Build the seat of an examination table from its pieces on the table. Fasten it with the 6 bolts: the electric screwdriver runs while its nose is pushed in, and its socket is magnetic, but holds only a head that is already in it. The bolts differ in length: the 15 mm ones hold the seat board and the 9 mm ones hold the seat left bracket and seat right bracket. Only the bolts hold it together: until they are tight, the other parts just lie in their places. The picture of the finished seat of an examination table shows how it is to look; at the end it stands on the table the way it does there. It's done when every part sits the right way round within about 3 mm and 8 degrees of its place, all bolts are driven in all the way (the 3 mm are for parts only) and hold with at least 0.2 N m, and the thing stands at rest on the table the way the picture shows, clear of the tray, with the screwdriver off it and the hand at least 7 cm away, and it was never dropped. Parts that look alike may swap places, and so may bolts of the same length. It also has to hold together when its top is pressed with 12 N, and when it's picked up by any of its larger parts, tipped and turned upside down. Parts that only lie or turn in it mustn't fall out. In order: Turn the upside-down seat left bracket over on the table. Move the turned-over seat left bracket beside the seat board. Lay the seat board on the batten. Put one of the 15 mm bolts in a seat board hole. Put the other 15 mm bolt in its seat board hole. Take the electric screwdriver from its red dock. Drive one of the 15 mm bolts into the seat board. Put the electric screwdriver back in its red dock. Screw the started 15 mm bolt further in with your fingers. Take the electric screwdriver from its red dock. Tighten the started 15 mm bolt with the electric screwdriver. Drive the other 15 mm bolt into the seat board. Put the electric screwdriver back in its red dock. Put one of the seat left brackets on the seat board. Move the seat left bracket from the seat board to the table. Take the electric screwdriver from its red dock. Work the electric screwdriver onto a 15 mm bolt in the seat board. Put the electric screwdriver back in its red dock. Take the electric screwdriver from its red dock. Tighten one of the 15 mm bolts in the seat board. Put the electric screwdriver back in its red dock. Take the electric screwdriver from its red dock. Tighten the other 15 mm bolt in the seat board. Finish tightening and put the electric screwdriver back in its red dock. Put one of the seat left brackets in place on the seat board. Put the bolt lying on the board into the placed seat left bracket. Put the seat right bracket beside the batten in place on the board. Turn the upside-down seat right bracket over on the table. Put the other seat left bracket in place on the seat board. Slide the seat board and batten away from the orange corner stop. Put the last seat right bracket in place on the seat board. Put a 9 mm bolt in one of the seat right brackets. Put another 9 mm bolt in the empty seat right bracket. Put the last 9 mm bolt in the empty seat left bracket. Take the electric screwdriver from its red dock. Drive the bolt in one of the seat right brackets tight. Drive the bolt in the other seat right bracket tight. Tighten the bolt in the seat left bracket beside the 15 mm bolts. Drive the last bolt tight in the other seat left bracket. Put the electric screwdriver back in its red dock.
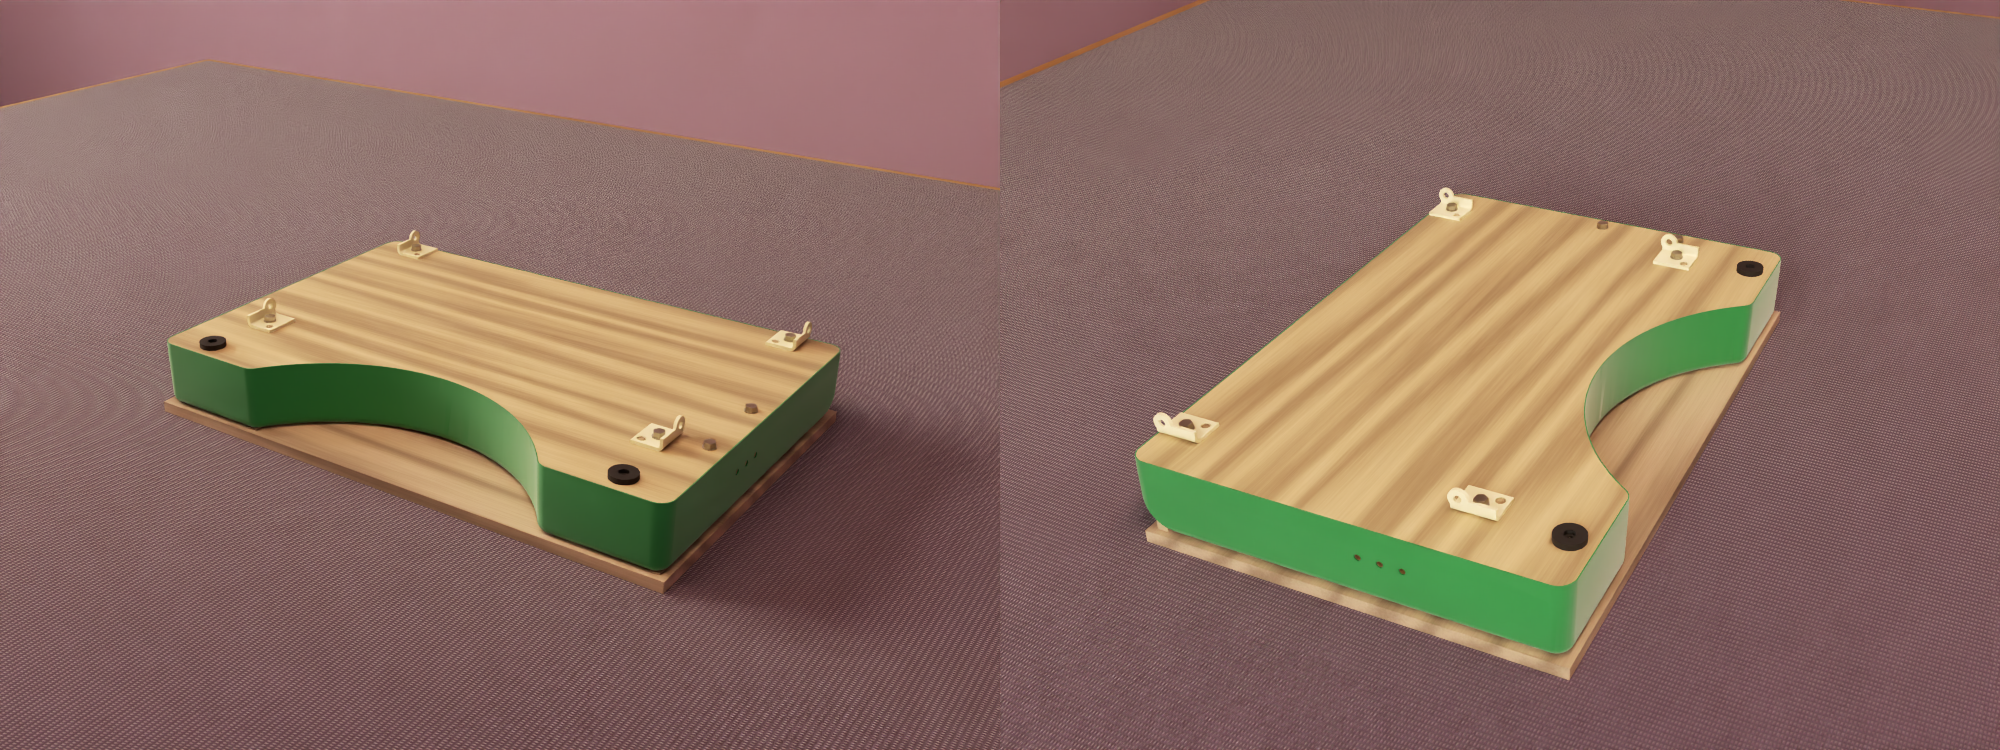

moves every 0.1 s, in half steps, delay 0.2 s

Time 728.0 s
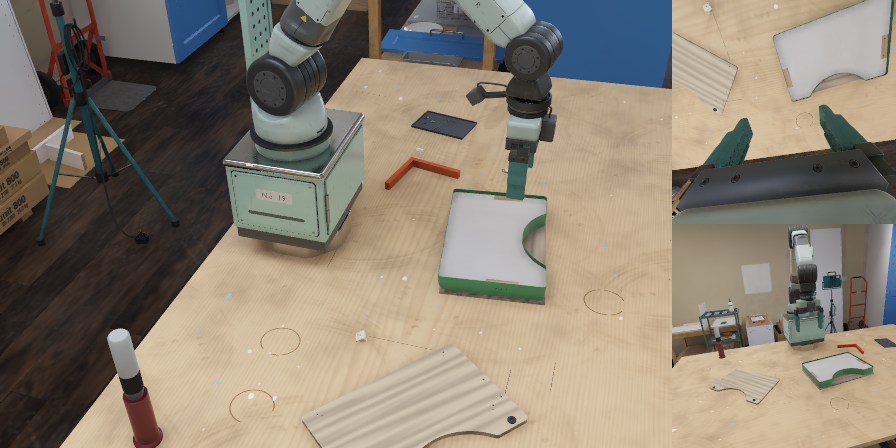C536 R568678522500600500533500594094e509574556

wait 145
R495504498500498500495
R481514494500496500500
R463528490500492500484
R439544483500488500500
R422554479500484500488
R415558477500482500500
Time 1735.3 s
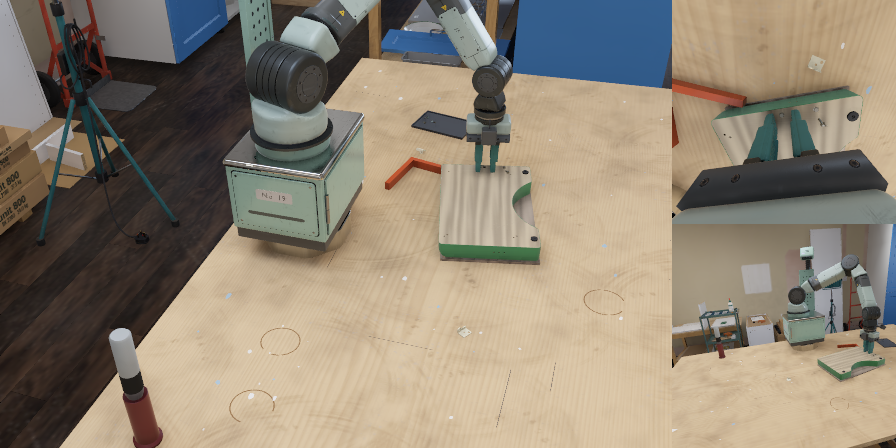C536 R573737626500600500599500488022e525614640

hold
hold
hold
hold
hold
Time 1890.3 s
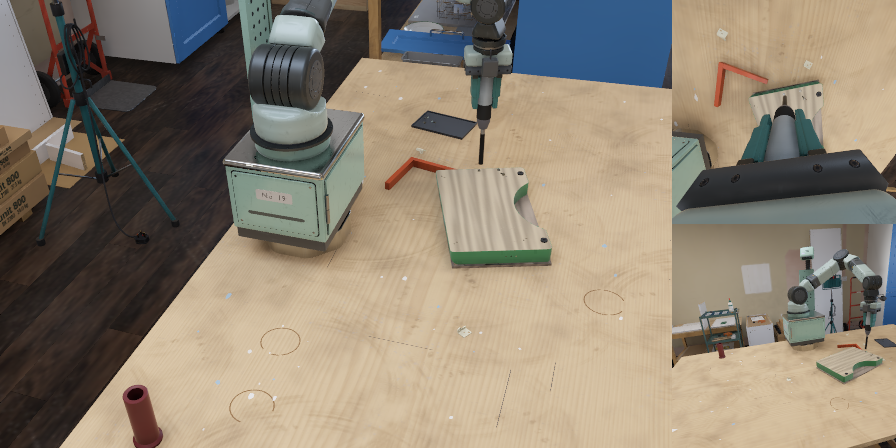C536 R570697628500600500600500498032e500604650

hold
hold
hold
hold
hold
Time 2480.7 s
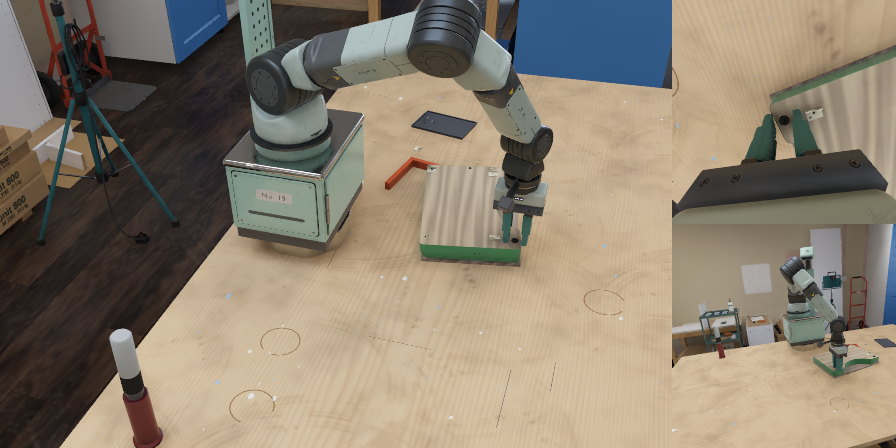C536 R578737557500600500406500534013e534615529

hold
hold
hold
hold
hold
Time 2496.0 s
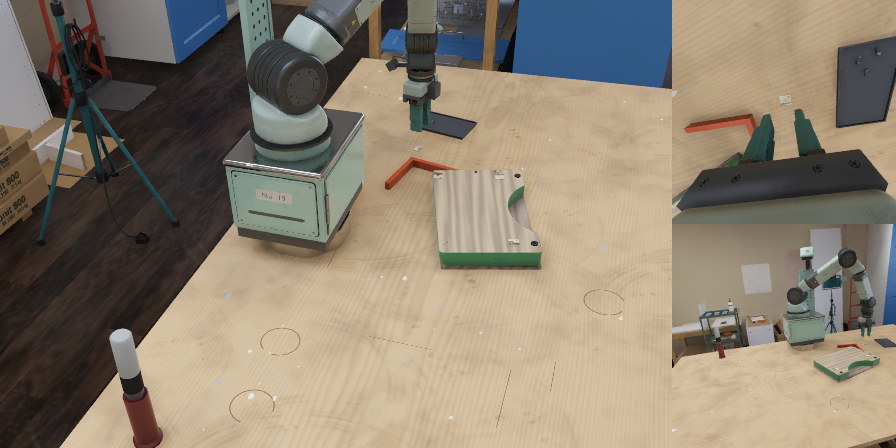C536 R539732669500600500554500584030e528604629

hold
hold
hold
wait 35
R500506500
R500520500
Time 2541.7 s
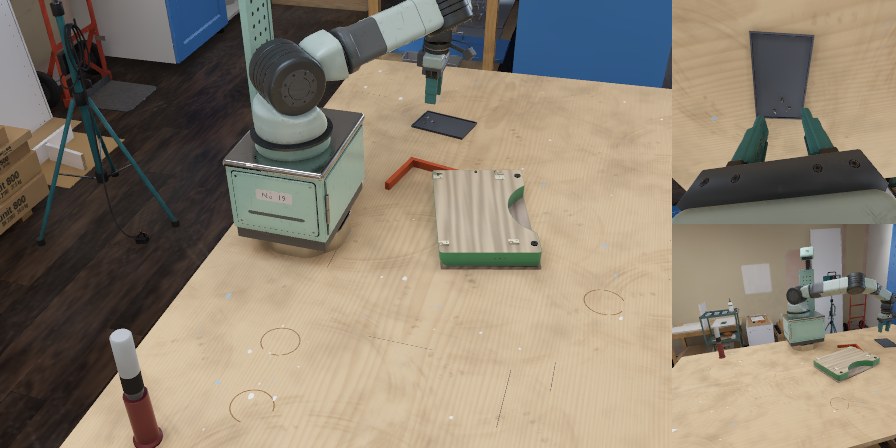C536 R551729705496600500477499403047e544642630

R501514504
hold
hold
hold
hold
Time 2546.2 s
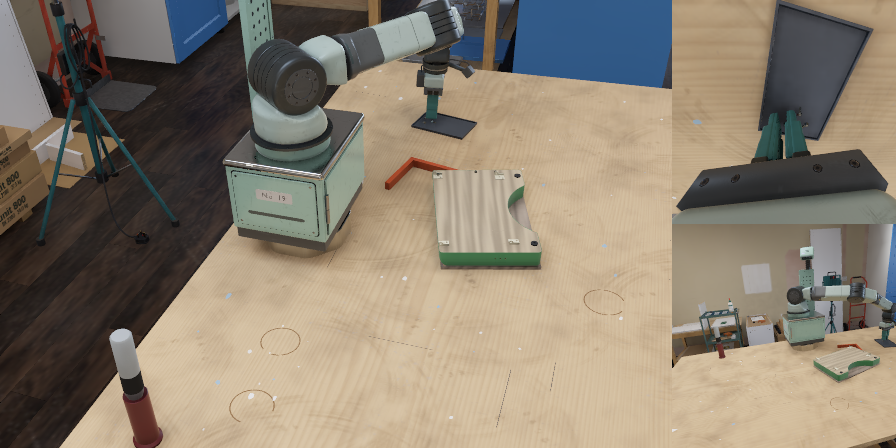C536 R551745709496600501485500401010e541654634

R500504500
R500504500
R500504500
R500504500500502500489
hold
R500504500500500500500
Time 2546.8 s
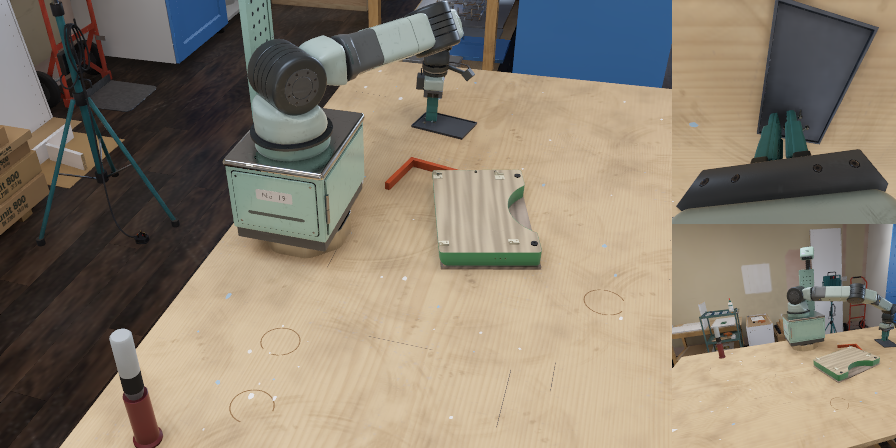C536 R551747709496600501485500401011e541654635

hold
hold
hold
hold
hold
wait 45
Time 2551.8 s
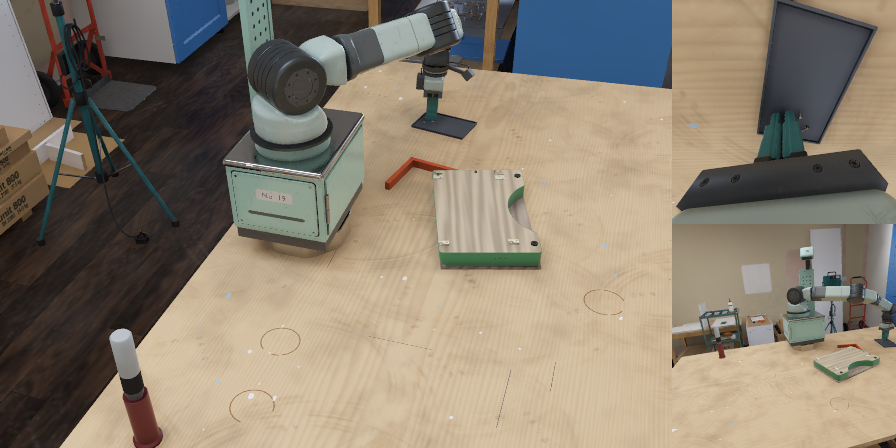C536 R551747709496600501484500401006e541654635

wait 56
R499492498
R500472494499502498500e509482488
R505454471496508495500
R506446439488518491500
R508450408485524486500
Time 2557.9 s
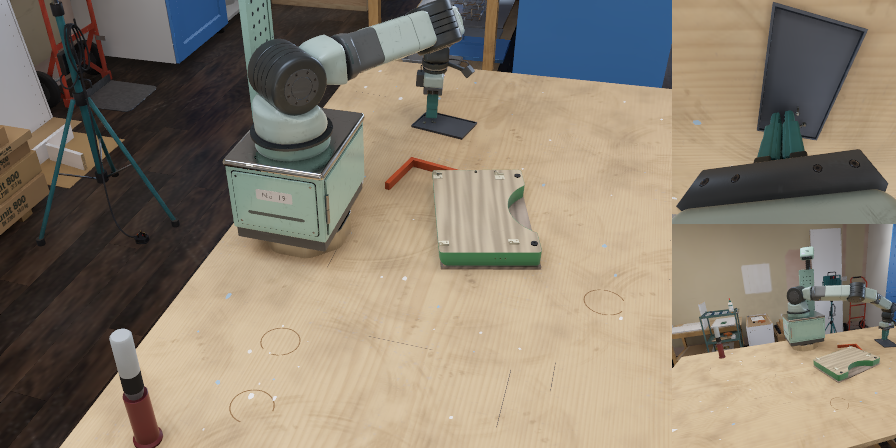C536 R551742706497600500482500402006e543650632

R507460394481528483500
R506468385479532482500e511428454
R504468386479532482500
R505470382479532482500
R504472386479532482500
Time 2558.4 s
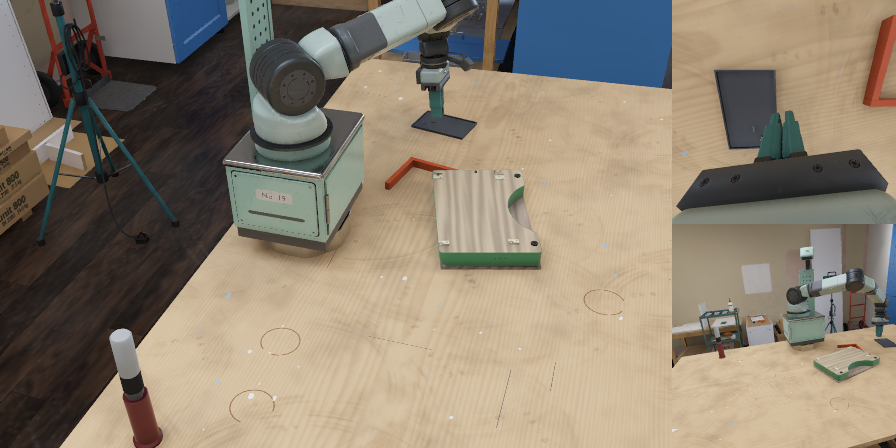C536 R552731680510598484457490410006e547630620

R503476382477532483500e497450467
R502476379477532483500
R501480377477532483500
R502482385477532483500
R502484385477532483500e498474475
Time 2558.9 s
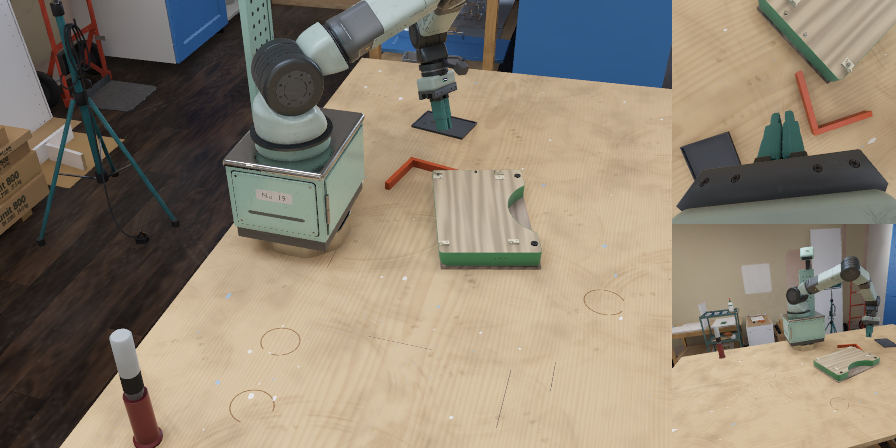C536 R553725650518591463433484428006e546617612

R500484386477530483500
R501484383477530483500
R502486385477530483500
R501488383475530483500e504492475
R501492381475530483500
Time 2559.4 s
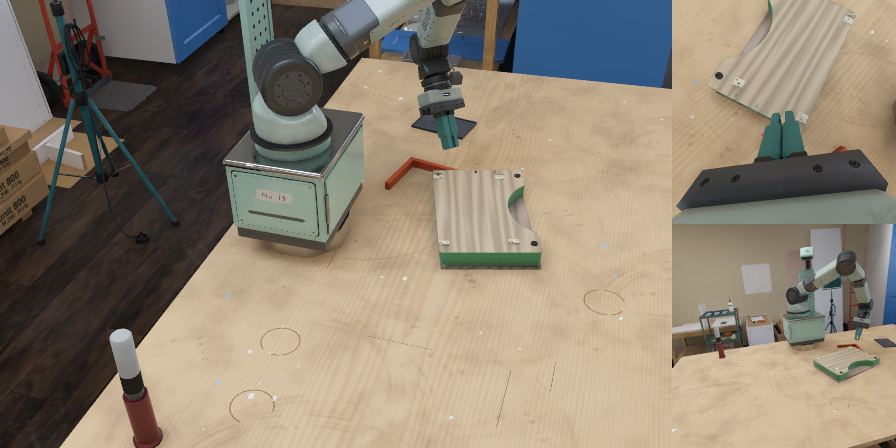C536 R553721620518579441413484452006e545610606

R501494381474530486500
R499496384474528486500
R498498386474528486500
R497500389476526485500e516518473
R499502388474526486500
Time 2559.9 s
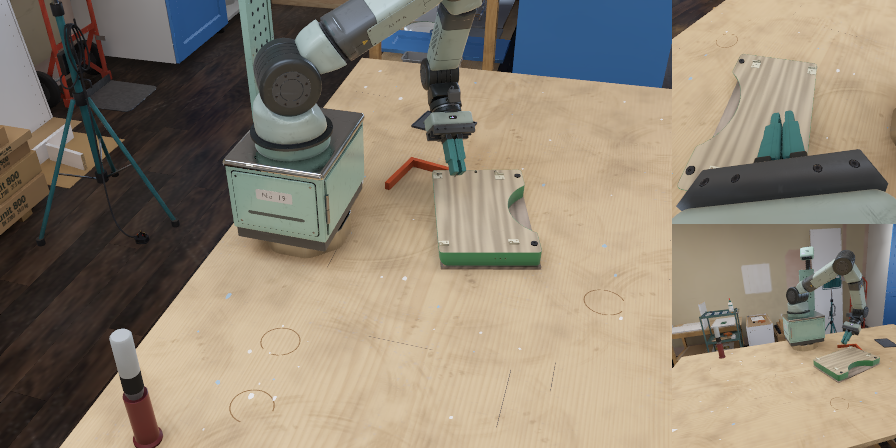C536 R553720590509561421403489480006e547611600

R500504386472526487500
R500510396473522488500
R497514408473518490500
R493520437476512493500
R492522465480506497500
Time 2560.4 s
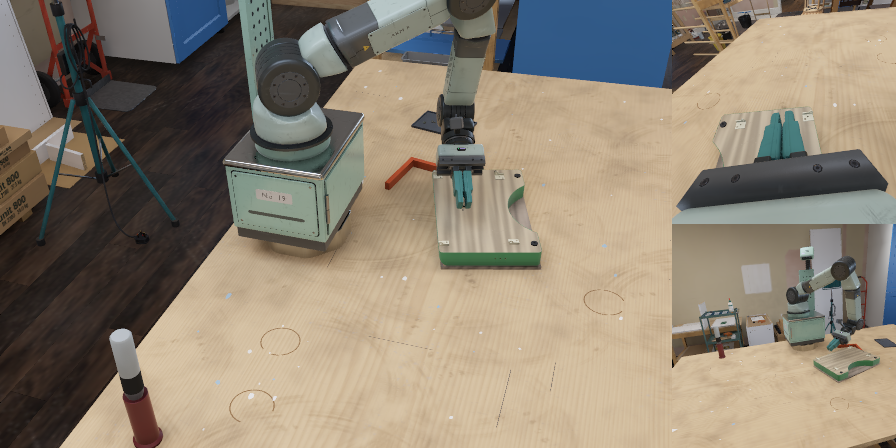C536 R552722563497541409400498502006e552620594

R493518487485502499500
R497508497
hold
hold
hold
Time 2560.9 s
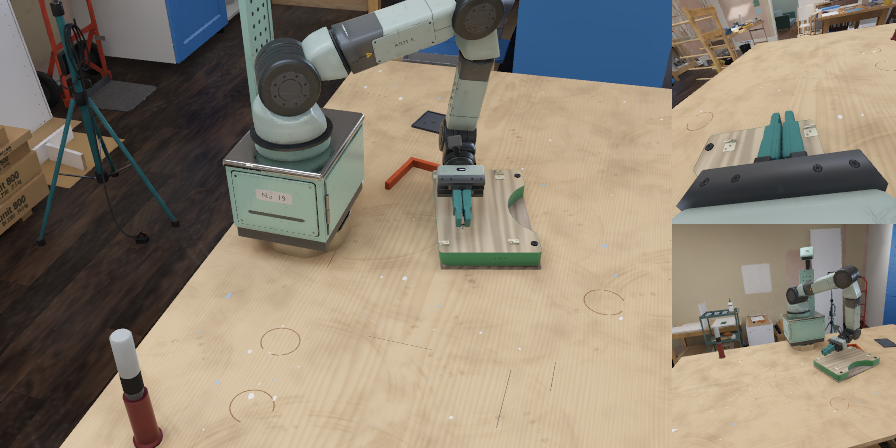C536 R551725558495531405400500505006e555628596

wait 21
R493502498e502504493
R478506493
R464512487
R459514485
R462516488
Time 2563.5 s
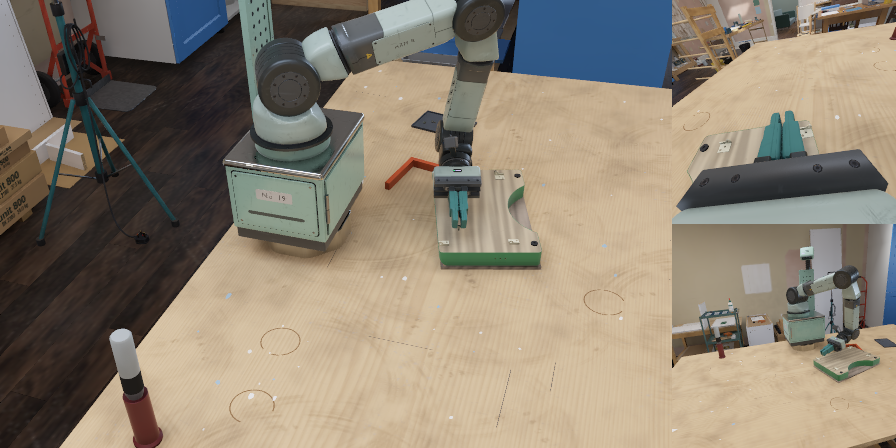C536 R547726557495531405400500505006e555629595

R475520494
R489520498
R496514499
R499508498
R500506500
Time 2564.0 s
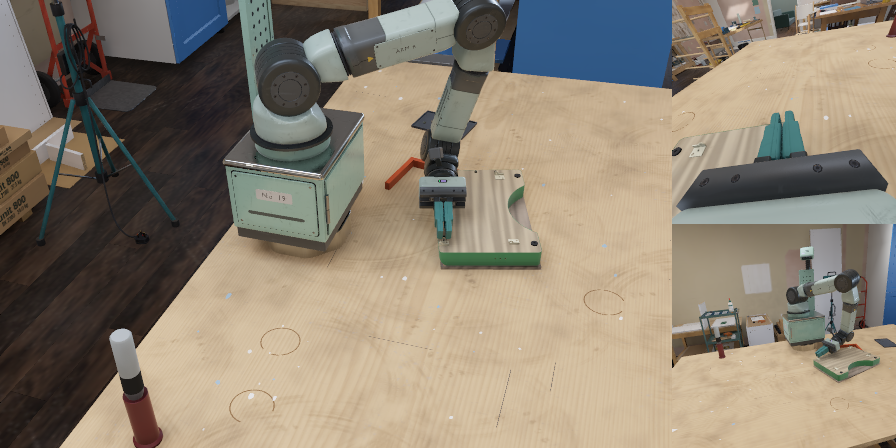C536 R541731555495531405400500506006e556633596

R500506500
R501506502
hold
R500506500
hold
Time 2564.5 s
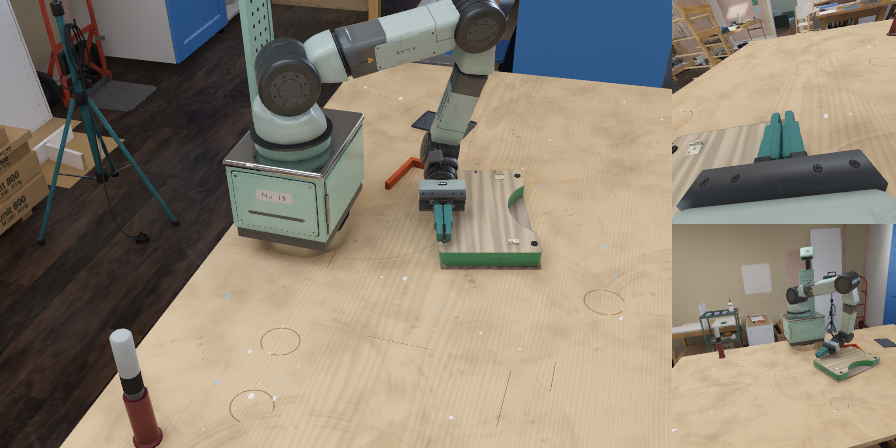C536 R541732555495530405400500506006e556635596

R500506500502500499500
hold
hold
hold
hold
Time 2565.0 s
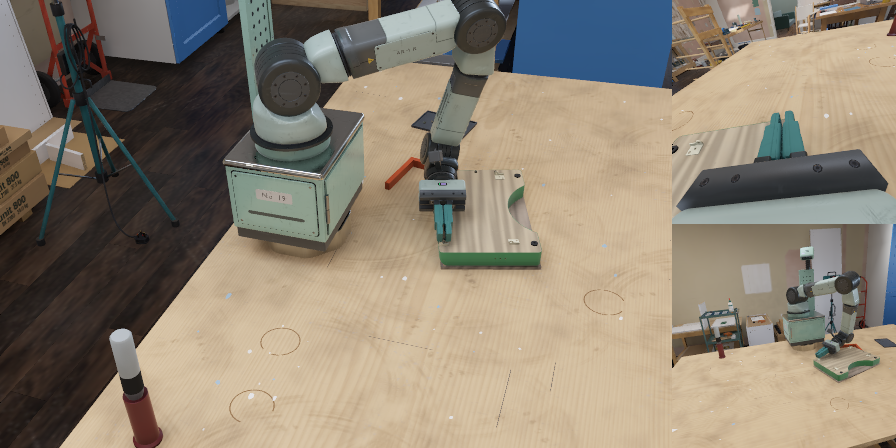C536 R542732555495530405400500506006e556635596

hold
hold
hold
R500502500
R500500500
R499498498
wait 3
R500502500
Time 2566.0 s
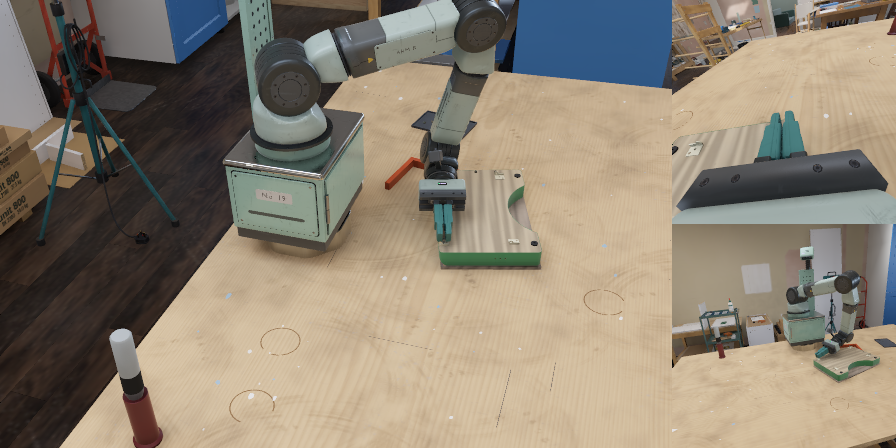C536 R541732555495531405400500506006e556634596

R500504500
R500506500
R500506500
hold
hold
hold
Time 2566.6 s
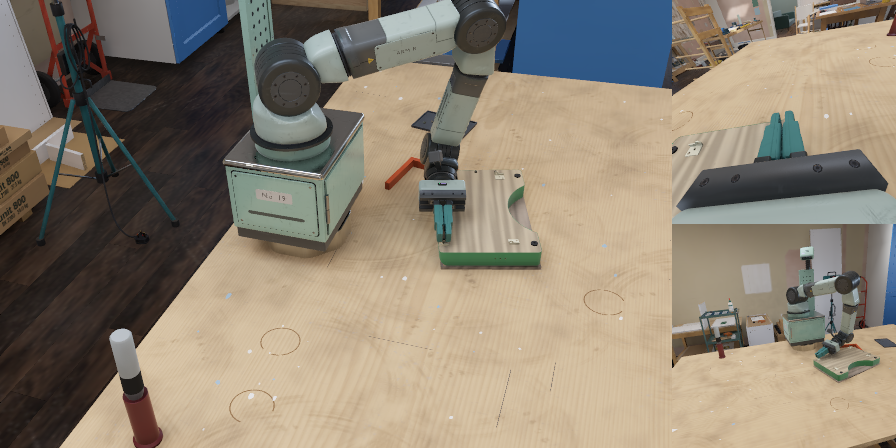C536 R541732555495530405400500506006e556635596

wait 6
R500502500
R502498499
hold
hold
hold
hold
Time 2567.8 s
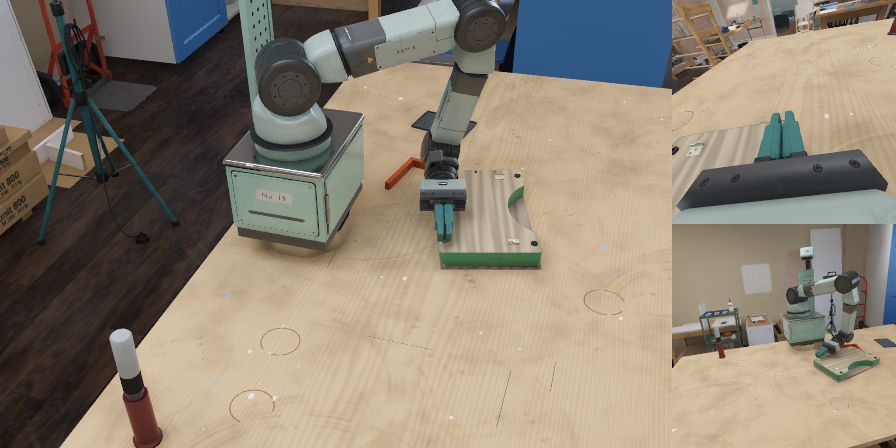C536 R542732555495531405400500506006e556634596

R500504500
R500506500
R500506500
R500504500
hold
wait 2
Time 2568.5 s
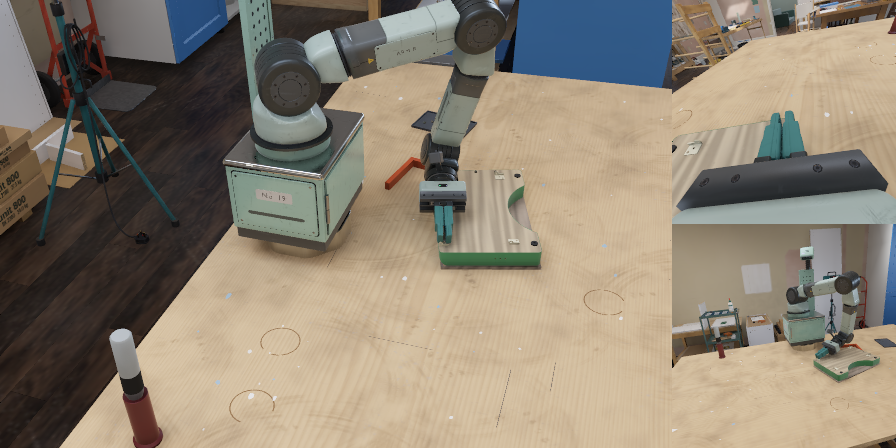C536 R542733555495531405400500506006e556635596

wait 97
R500502500
hold
hold
R501502502500500500515
R501502502500500500505
hold
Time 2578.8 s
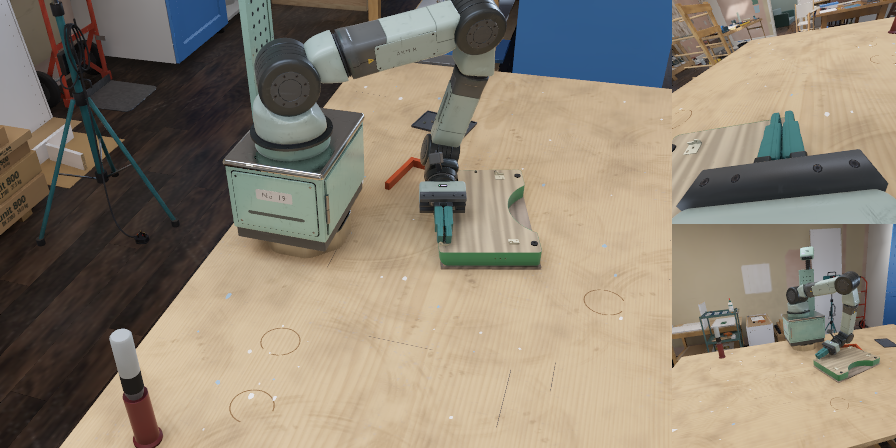C536 R542733555495531405400500506006e556635596

hold
hold
hold
R499496504
R501484515502500499500
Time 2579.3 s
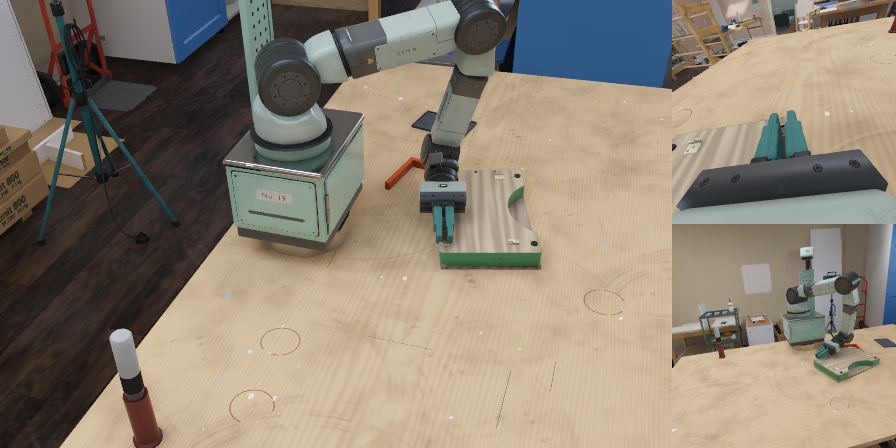C536 R542733555495531405400500505011e556635596

R504466528506500500500
R504450547518496498505e480422492
R504446566528494496507
R504468590532490495500
R506494608530486496511
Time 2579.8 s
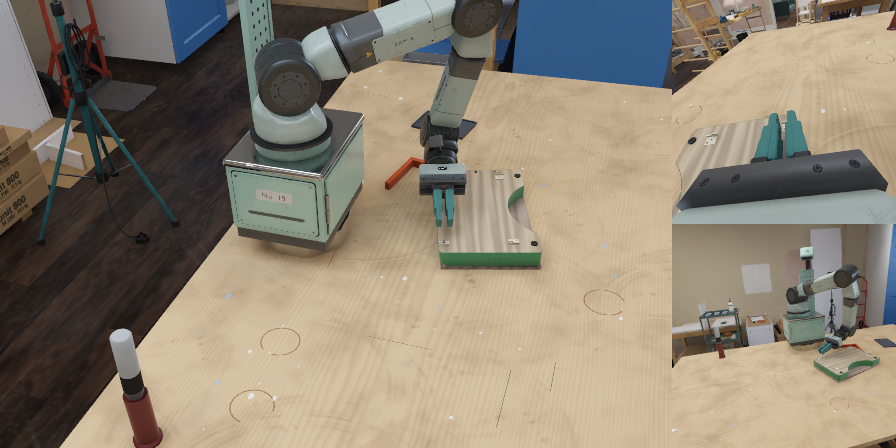C536 R542724564498542409400501503012e553621595

R508508618530484496500
R507508616528484496505
R506508619528484496500e485486529
R506508621529484498505
R506506621530484500500
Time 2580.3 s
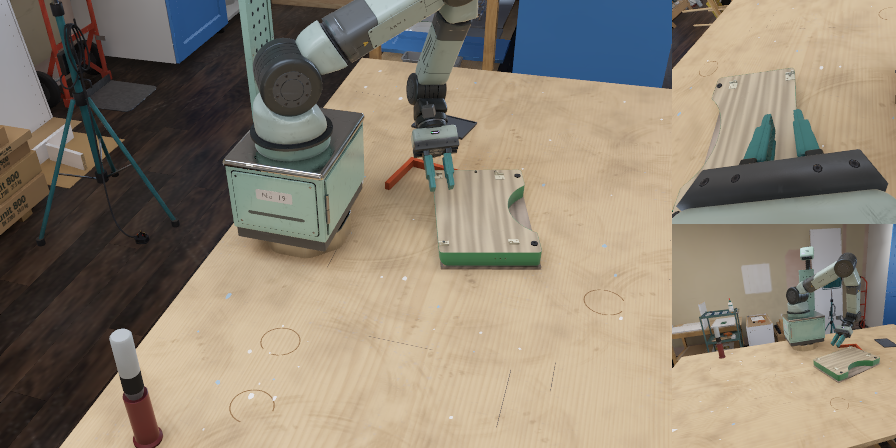C536 R544724594511565424401506490028e547613604

R504506619530484502505
R503506618529486503500
R504504619529486505505e493502517
R503504622529486505500
R501504618528486507505
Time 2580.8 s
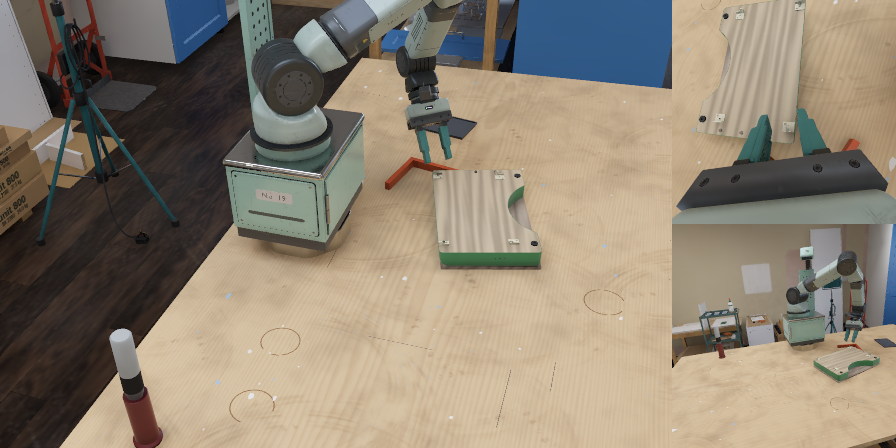C536 R545726625519582445403508478043e544611610

R503504622529486509500e500516517
R504504619527486510500
R502504620527486510500
R501502623527486512500e505530520
R502502620526486514500
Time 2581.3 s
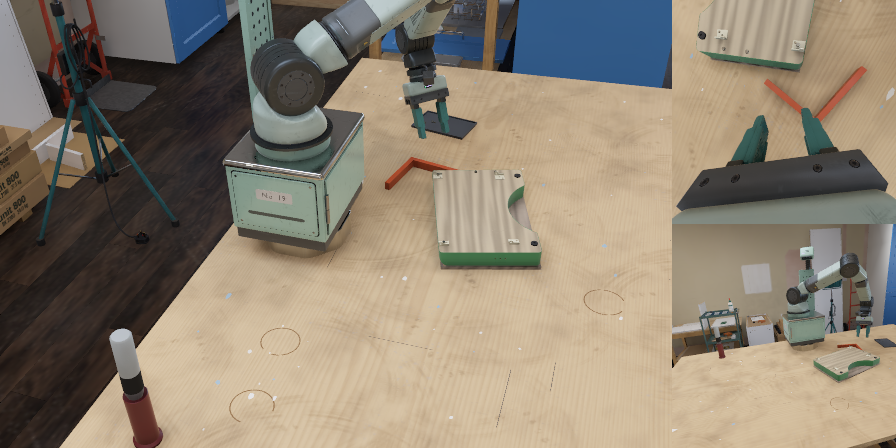C536 R546727656518593469405507468048e543615616

R503504618525486517500
R502508620525486517500
R499508619522488515500e504558530
R497508613521488516500
R500512589517490513500
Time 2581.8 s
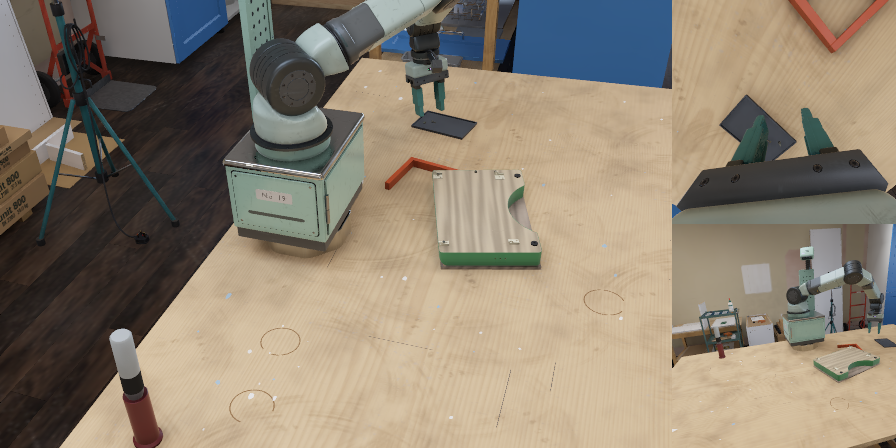C536 R546728688507599491409502458048e545627623

R498522556512494509500
R499528526
R498520507503500501500
hold
hold
